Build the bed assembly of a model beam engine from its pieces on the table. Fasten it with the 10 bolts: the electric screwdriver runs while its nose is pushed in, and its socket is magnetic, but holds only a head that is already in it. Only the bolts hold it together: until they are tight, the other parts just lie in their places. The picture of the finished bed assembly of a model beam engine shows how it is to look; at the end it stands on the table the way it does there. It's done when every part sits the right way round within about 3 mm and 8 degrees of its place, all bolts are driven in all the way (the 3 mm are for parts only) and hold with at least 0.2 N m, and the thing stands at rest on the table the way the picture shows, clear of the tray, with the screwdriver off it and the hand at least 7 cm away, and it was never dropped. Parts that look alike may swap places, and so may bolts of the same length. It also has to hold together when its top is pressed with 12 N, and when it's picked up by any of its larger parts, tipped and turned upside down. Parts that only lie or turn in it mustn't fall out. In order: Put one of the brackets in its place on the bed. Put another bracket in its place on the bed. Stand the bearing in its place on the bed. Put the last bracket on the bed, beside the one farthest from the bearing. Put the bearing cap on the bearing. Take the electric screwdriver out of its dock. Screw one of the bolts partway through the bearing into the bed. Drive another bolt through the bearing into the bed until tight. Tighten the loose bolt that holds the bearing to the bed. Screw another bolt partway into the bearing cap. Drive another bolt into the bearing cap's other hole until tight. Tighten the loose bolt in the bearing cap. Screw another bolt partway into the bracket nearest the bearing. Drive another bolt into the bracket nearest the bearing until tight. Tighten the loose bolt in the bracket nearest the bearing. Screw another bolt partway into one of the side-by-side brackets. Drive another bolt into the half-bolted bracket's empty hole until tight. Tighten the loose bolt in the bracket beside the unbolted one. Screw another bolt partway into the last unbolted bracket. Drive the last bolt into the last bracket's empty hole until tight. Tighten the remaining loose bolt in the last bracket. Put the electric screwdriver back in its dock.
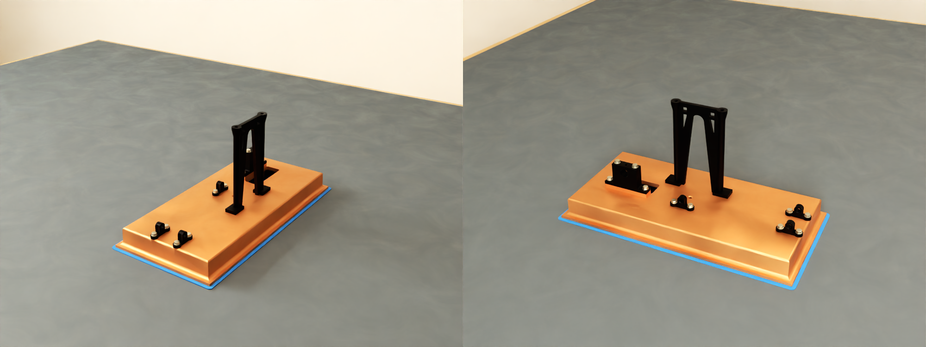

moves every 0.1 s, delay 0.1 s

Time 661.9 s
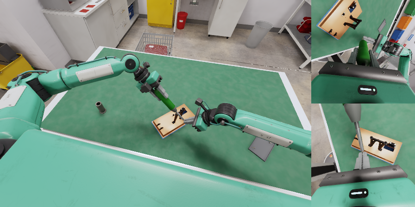C555 R539651331446580525542500591002e645590266 L510618345564572473570431483033e386585329

hold
R498497500
R497496501
R497495501
R496494501
hold
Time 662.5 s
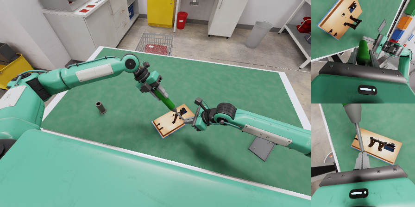C555 R539651332446580525542500591002e644590267 L509618345564572473570431483033e386585329

R496495500
R497495500
hold
R498496501
R498497501
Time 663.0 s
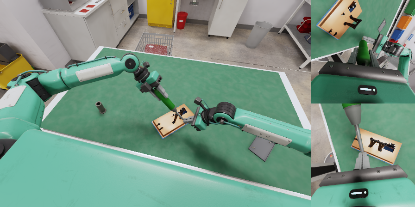C555 R538650332446580525542500591002e644590267 L509618345564572473570431484033e386585329

R498498500
R499500498
R500500497
R500500497
hold
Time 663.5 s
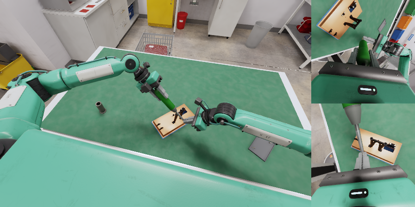C555 R539651332445580525542500591002e645590266 L510618345564572473570431484033e386585329

hold
R500499499
hold
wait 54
R499500499500500500514
R499500499500500500513
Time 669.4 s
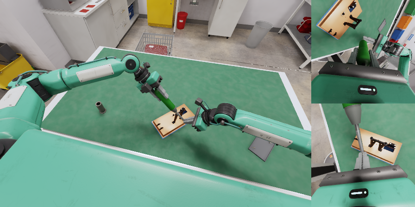C555 R539651331445580525542500591012e645590266 L510618345564572473570431484033e387585329

hold
hold
hold
R507494496 L494495502500500501500
R516487492 L488491505499500504500
R530488488496507500500e517482479 L490492505500500513500
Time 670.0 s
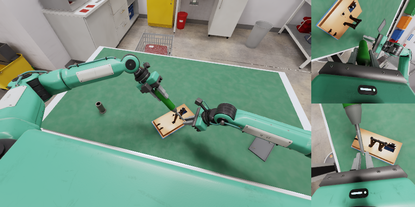C555 R541650331445580525542500591015e647588264 L508618345564572473571431484033e386584329

R542494485490516500500 L497497502501500523500
R549503486486524501500 L506502496504498528500
R548510488484527501500 L511505490507495529500
R544513491484528501500 L511509484511493527500
R540513492485528501503 L508512479514491525500
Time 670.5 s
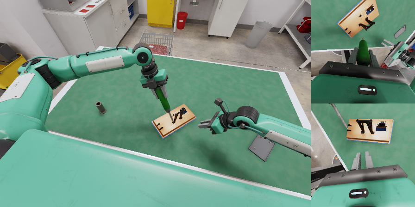C555 R562650325453585526570518569015e655581248 L509619345528594481594469485033e404574342

R536512493486528501500e506492484 L504518478515491519500
R535511493486529501496 L502524478514491514500
R535510493486529500500 L499524485509494508500
R534510492486529500500 L499520493e511506501
R533509493487529500500 L498511499
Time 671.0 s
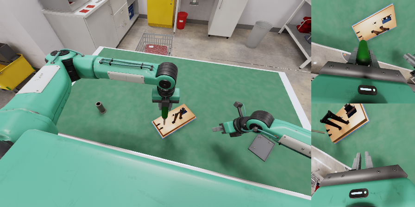C555 R580656322464590525592530524014e657579241 L511629336503600504600498495033e417574347

R532509493487530500500 L498503500500500500500
R532508492488530500500
R532508491489529499503
R532507492489530499500
R532507492489531499495e501494496
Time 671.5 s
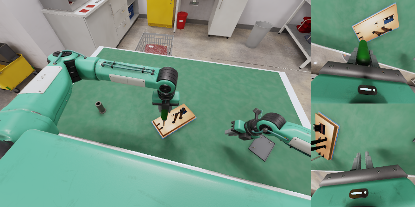C555 R597661319475595520590530468017e659576235 L511632336502600504600498495033e418574347

R531507492490530498500
R531508492491530498500
R533510491491531498500
R535510491491531498500
R536510492492531497500
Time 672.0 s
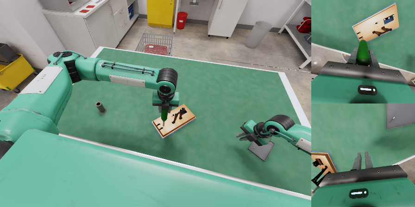C555 R617667315488599512554516417012e659575231 L511633336502600504600498495033e418575347

R537511493493531497500
R540512491493531496503
R543513490493530496500
R541519489494526496500
R534525489496520497495
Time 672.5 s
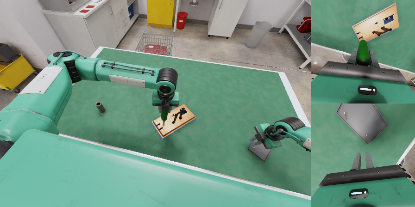C555 R638674311497600503502503400015e659575229 L511633336502600504600498495033e418574347

R519525492498511498500e498508507
R507520496
R500511499
hold
L499498499
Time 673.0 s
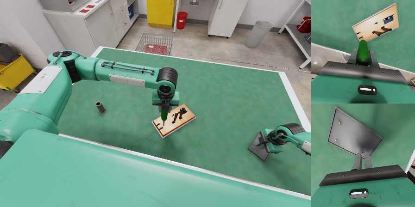C555 R645684308500600500488500401010e658578231 L511632336502600504600498495033e417574347

hold
R499499499
hold
hold
hold
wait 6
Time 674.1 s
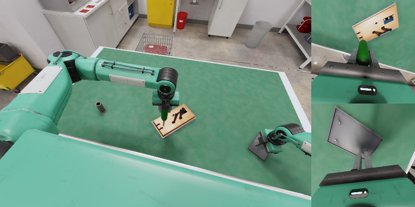C555 R645684308500600500488500401010e658578231 L511632336502600504600498495033e417574347

hold
hold
hold
hold
hold
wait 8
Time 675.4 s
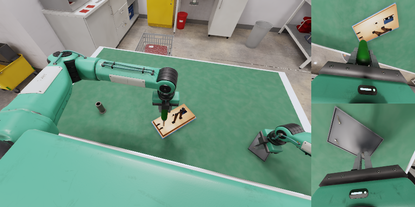C555 R645684308500600500488500401010e658578231 L511632336502600504600498495033e417574347

hold
hold
hold
hold
hold
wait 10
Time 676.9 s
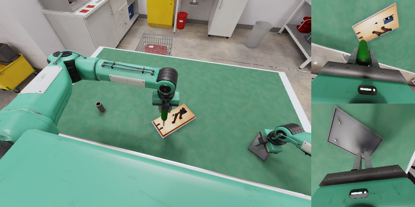C555 R645684308500600500488500401010e658578231 L511632336502600504600498495033e417574347

hold
hold
hold
hold
hold
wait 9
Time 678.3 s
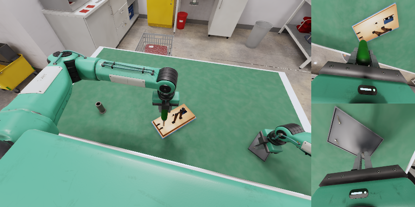C555 R645684308500600500488500401010e658578231 L511632336502600504600498495033e417574347

hold
hold
hold
hold
hold
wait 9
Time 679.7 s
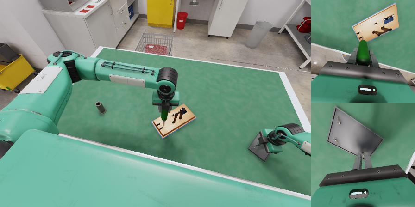C555 R645684308500600500488500401010e658578231 L511632336502600504600498495033e417574347

hold
hold
hold
hold
hold
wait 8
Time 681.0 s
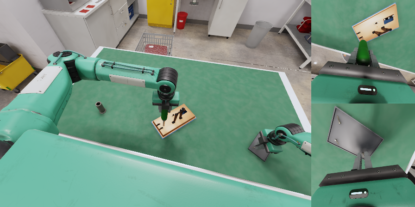C555 R645684308500600500488500401010e658578231 L511632336502600504600498495033e417574347

hold
R499499499500501500500
R498500500
R497501500
R496502500
R497502500500501499500
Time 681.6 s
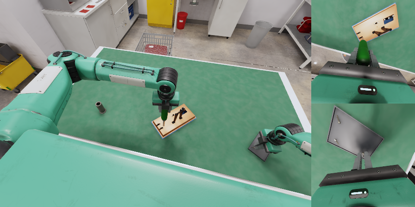C555 R645685308500600500488500401010e658578232 L511632336502600504600498495033e417574347

R498502500
R499502500
R499502500
R499502499
R499502499
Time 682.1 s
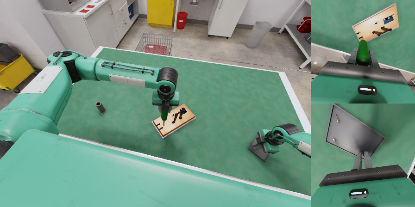C555 R644687309500600500487500401010e658580233 L511632336502600504600498495033e417574347

R499502500
R499501500
R499501500
hold
R499500499
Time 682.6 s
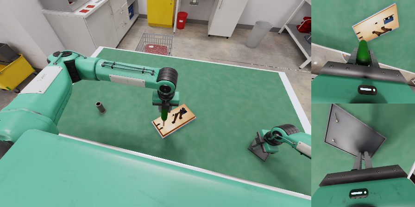C555 R644688309500600500487500401010e658580233 L511632336502600504600498495033e417574347

R499500499
hold
hold
R499499500
R499500500
hold
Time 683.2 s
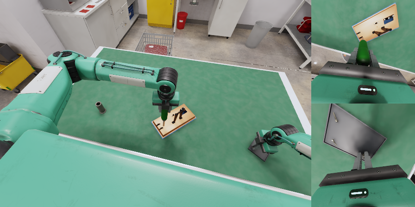C555 R644689309500600500487500401010e657581233 L511632336502600504600498495033e417574347

R498500499
hold
R499499499
hold
hold
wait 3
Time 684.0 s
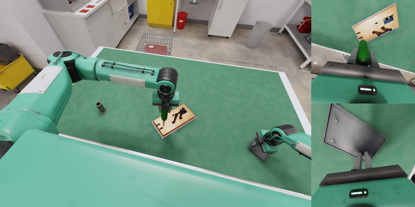C555 R644689309500600500487500401010e657581233 L511632336502600504600498495033e418574347

R498499499500500500490
hold
hold
hold
hold
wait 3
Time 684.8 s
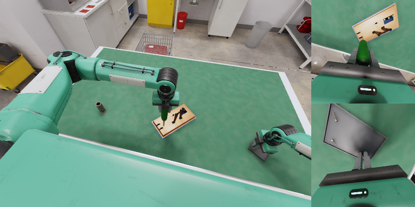C555 R644689309500600500487500401006e657581233 L511632336502600504600498495033e418574347

hold
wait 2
R499498499
R500498499
R501497498
R502497498
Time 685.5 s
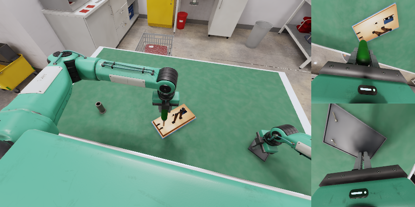C555 R644689309500600500487500401006e657581233 L511632336502600504600498495033e417574347

R503498497
R503499496
R503499496
R502499497
R502499497
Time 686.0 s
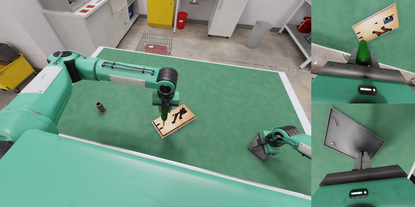C555 R646689307500600500487500401006e658580232 L511632336502600504600498495033e417574347

R501500498
R500500498500500500514
R499499499500500500504
hold
R497500500
